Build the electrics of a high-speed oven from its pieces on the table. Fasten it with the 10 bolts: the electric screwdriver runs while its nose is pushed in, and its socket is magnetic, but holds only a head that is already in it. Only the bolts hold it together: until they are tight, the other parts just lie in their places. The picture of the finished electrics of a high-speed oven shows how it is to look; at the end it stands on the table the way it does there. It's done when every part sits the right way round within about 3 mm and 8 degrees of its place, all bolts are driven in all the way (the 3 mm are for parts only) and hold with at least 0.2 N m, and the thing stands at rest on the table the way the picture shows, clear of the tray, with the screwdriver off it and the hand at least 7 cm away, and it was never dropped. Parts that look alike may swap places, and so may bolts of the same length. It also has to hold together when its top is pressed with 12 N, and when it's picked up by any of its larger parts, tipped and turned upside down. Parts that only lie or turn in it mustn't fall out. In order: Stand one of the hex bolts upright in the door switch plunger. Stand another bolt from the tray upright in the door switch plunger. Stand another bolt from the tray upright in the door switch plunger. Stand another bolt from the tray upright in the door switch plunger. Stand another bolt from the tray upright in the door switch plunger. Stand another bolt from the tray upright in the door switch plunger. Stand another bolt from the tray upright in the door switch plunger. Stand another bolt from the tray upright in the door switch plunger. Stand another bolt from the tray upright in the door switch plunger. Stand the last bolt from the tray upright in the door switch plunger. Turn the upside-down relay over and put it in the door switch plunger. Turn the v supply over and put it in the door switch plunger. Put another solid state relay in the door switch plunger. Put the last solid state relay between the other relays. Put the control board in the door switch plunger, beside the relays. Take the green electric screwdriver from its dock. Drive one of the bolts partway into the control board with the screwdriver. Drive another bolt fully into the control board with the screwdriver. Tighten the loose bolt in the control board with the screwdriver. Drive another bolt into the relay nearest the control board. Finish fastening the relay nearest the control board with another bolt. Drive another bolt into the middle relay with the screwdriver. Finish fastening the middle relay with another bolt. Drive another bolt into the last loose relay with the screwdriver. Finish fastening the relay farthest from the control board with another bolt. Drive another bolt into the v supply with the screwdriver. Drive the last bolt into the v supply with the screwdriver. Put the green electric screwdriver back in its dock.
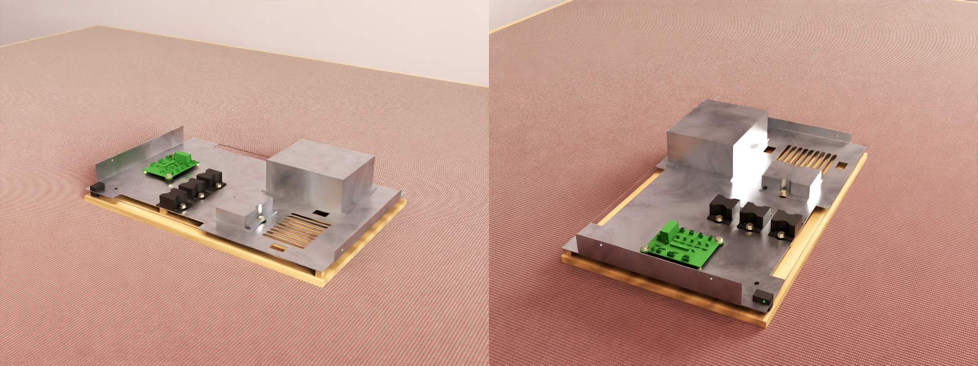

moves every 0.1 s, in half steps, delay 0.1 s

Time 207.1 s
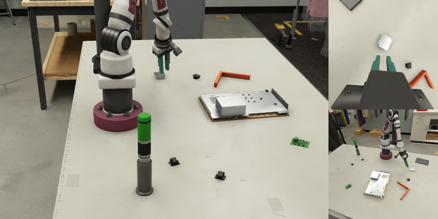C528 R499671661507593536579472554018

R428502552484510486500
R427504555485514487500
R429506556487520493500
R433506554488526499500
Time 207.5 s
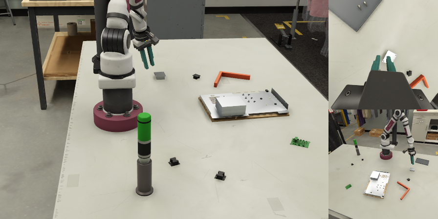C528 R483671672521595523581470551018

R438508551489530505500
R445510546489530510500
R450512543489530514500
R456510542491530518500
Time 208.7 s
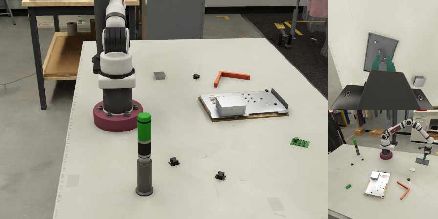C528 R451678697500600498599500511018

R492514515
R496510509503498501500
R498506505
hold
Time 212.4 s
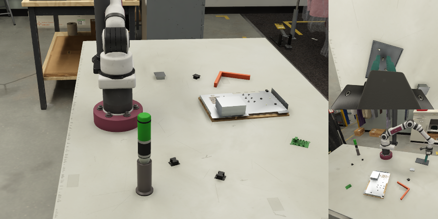C528 R449681700500600500599500513012

R500508500500502500500
R500512500
R500512500
R500510500
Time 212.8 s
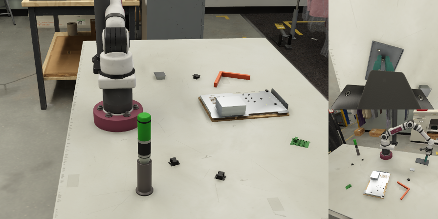C528 R449683700500600500599500513011

hold
R501502502
R501500502500500500496
hold
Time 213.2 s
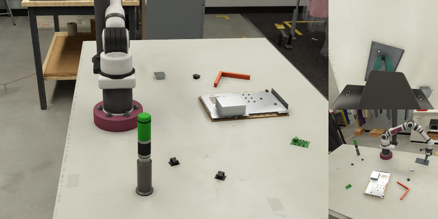C528 R449683700500600500599500513011

R500500500500500500496
R500500500500500500497
hold
hold
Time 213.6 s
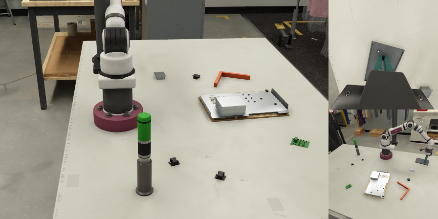C528 R449683700500600500599500513006

R500500500500500500497
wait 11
R500498500
R500496500
R501488497
R504480496
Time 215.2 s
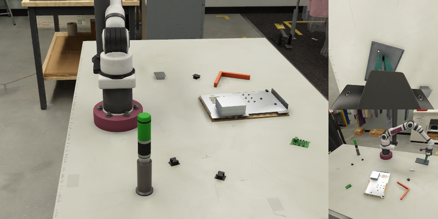C528 R449682700500600500599500513006

R510476488501500497500
R520476481501496493500
R525480474501490488500
R528486470505482484500
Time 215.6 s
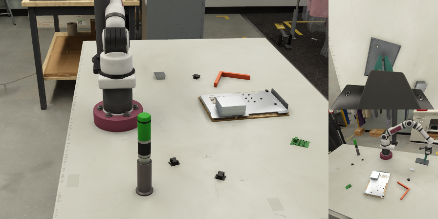C528 R453678697503600501599497515006

R531488469508476480500
R534490470508474480500
R534490470506472481500
R535490467507470483500
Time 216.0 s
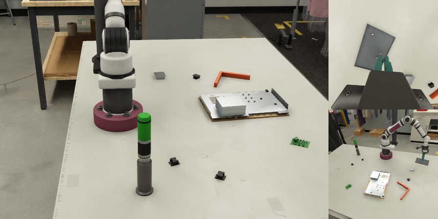C528 R459675690515598509594483531006

R538490463508468485500
R541492461507468487500
R545492460507468492500
R549490455509468496500
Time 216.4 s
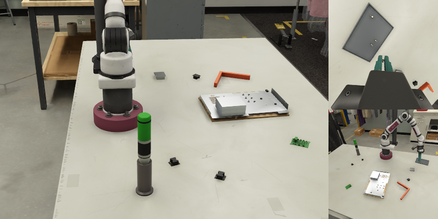C528 R468673682521596520581472551006

R555490453509468500500
R558492446507472505500
R563494444508478512500
R566496444512482514500
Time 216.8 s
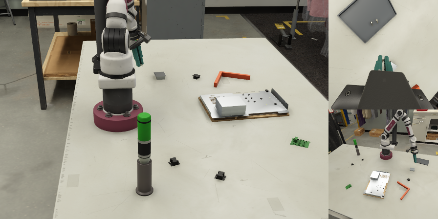C528 R482671670511594532568470566006

R568498448513488513500
R568498453514492515500
R566496458514494515500
R564496459513496518500
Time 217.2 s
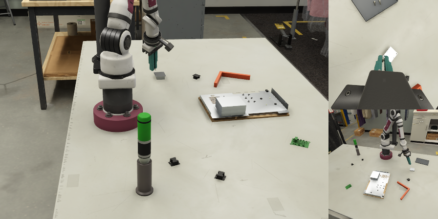C528 R494670660498591542566470569006

R566496458514496520500
R568500457516496519500
R568502457516490519500
R566500453515484517500
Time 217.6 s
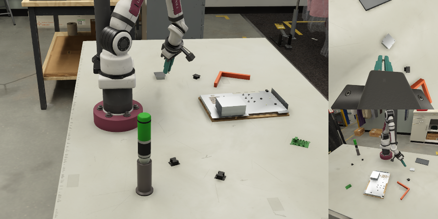C528 R508670651482583552567472568006

R563500451513478513500
R562502453511472508500
R555506457506470504500
R546506459503468501500
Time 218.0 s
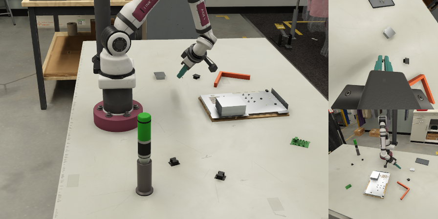C528 R521670640464575555556471577006

R541506461499466498500
R537506466496466497500
R532504470496466496500
R530504471493466495500
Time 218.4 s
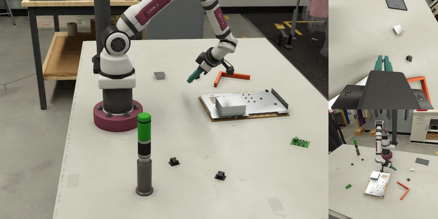C528 R528670632451576544535471589006

R529504472490466494500
R527504473488466495500
R525504474488468495500
R521504476487468496500
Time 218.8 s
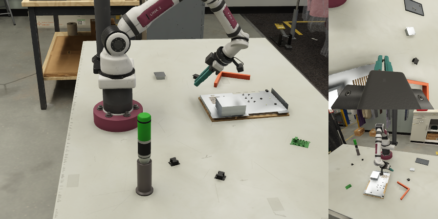C528 R534671625445580525510477597006

R520504477485468496500
R517502476483470497500
R516502474483470497500
R517504471483472497500
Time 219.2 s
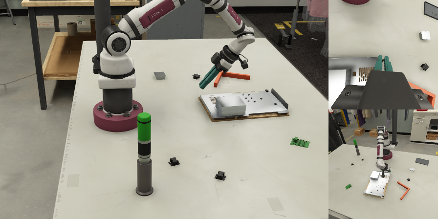C528 R538671619443582499484490598006

R520504468484478499500
R525506461488490499500
R528508457492500497500
R526510458495508498500
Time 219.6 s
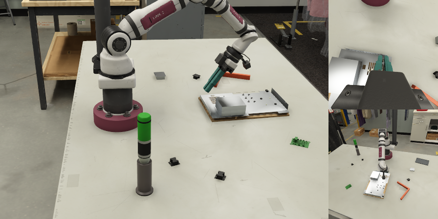C528 R542673612444582487475498597006

R522512464497510499500
R515514477500508500500
R507514487500504500500
R504512494
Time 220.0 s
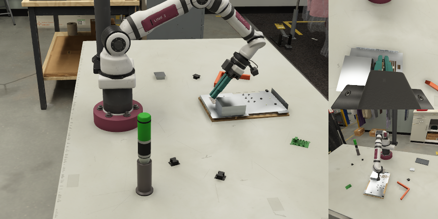C528 R546675605443582490481499598006

R503508496500502500500
hold
hold
R500500500
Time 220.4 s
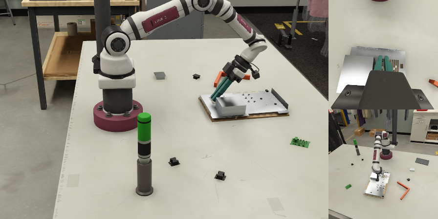C528 R547677605443582490482499598006

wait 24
R503502501
R504504500
R505508502498500501500
R505508502
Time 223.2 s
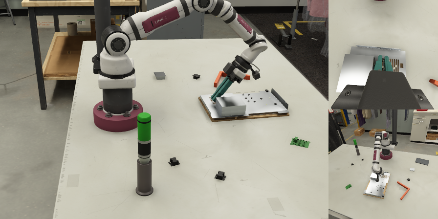C528 R548677605443581490482500598006

R503506501
R502502499
hold
hold
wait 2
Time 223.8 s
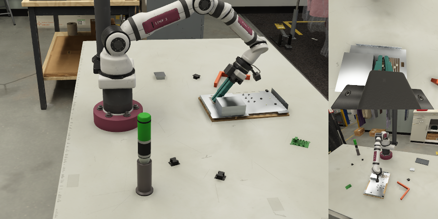C528 R548678605443581489482500598006

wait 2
R503502501
R503504501
R503506501
R504506500
R503504501
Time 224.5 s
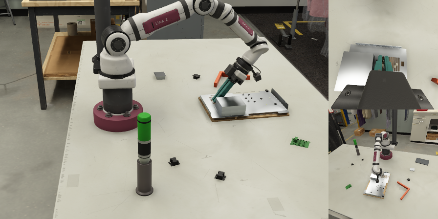C528 R549679605443581489482500598006

R503504501
hold
hold
hold
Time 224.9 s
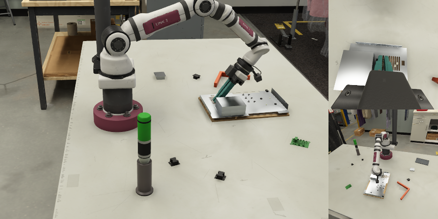C528 R549679605443581489482500598006

hold
hold
R500502500500500500506
hold
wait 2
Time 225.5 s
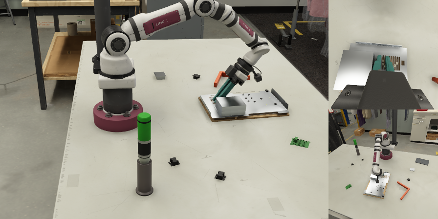C528 R549679605442581489482500598012

hold
hold
hold
hold
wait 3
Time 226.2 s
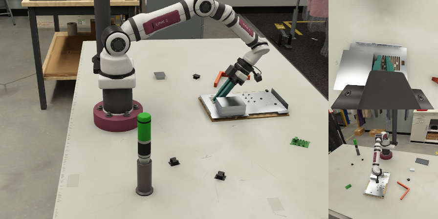C528 R549679605443581489482500598012

hold
hold
hold
hold
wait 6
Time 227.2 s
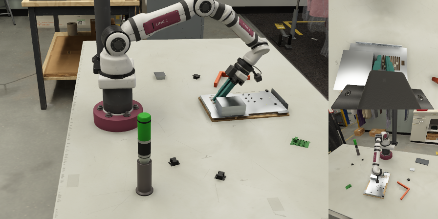C528 R549679605443581489482500598012

hold
hold
hold
hold
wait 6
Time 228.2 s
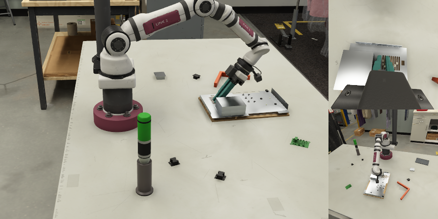C528 R549679605443581489482500598012

hold
hold
hold
hold
hold
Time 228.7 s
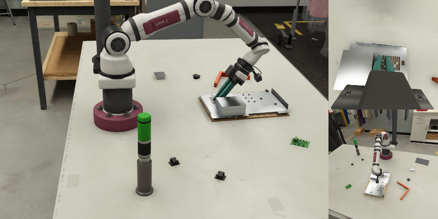C528 R549679605443581489482500598012

hold
R500498500
R499488503
R497478508501498497500
R490476516504498498500
R484478526509500500500
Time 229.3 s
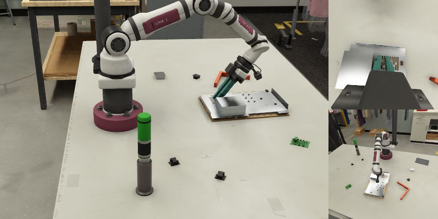C528 R549676606444582489481500598012

R479484535515506499500
R478490536520514499500
R476494537524520499500
R475496539526524498500
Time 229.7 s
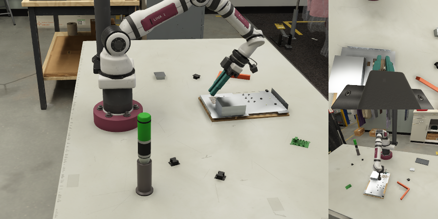C528 R544673613444583503487488599012

R474496542525526496500
R475496544524528495500
R472496547524528495500
R467496555521528494500
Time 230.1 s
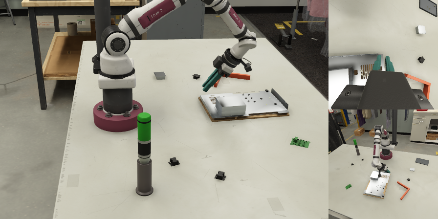C528 R539673623450582528505471595012

R463496559517528489500
R456496560514526484500
R451496558509520482506
R446496558503514479500
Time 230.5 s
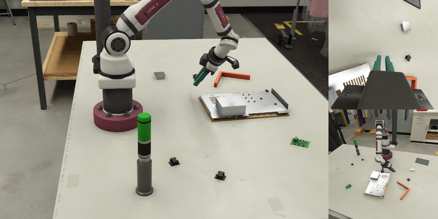C528 R528672637468583546520458589012

R443496556498508474500
R441496552495500471500
R440498550494494470500
R442498545492490470500
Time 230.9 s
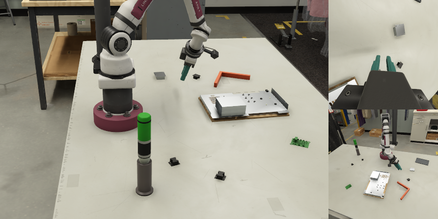C528 R518671647485588544514458589018

R445498541490486471500
R447498538490484471500
R448498535491482473500
R447498533489480474500
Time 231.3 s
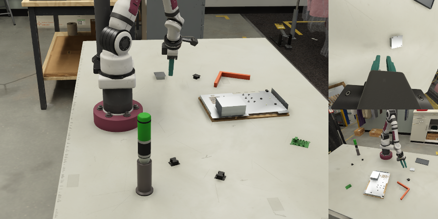C528 R506671656501593536496464593018

R448498535489480474500
R447498538491482473500
R448500539491482473500
R447500542490484471500
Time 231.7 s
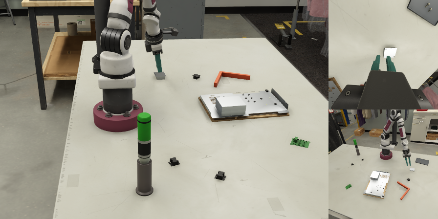C528 R494671663517594530476474594018

R445500546490486471500
R442502549490488471500
R439504553491494473500
R437504554492500475500
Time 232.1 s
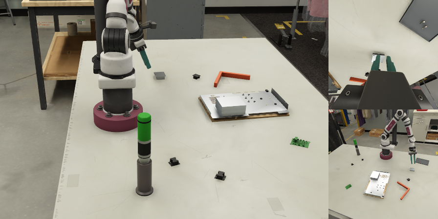C528 R480672675537590524463491593018

R441504552492506479500
R443506551492512484500
R446506549492518493500
R451506545493522499500
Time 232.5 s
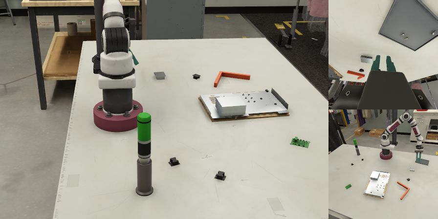C528 R469673684549586515469501595018

R453508544496522504500
R454510543496522509500
R455512545496520511500
R454512547502512513500
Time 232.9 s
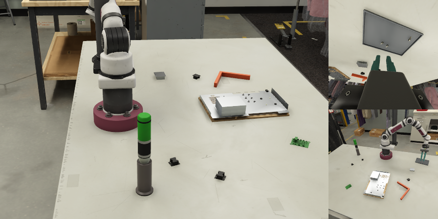C528 R458674693547588502486506599018

R456512547507504510500
R462512541509498504500
R471514532508496503500
R482514522
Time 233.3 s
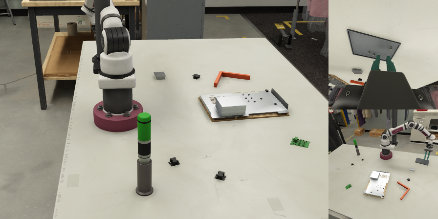C528 R448678703543590504488502599018

R491514513504498503500
R497510508
R500506504
hold
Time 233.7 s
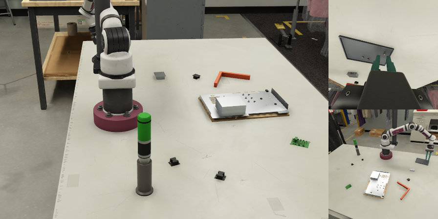C528 R446680704542591505487501599018

hold
hold
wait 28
R500500500500500500493
R500502500500502500500
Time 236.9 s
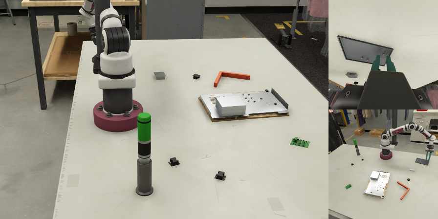C528 R446680705542591505487500599018

R498506501500504500500
R498510501500506500500
R500512500500506500500
R500510500
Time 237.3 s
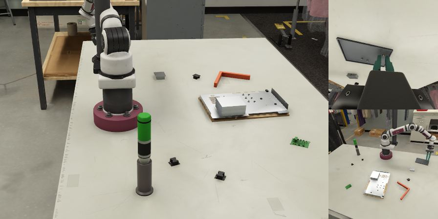C528 R446681705542591504490500600011

R500506500
R500504500
hold
R500502500500500500496
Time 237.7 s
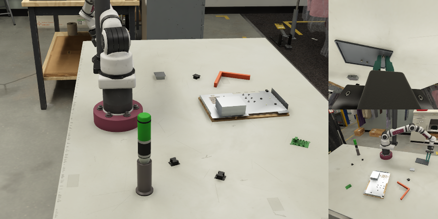C528 R446683705542591504491500600011

hold
R500502500500500500496
R499502498500500500497
hold
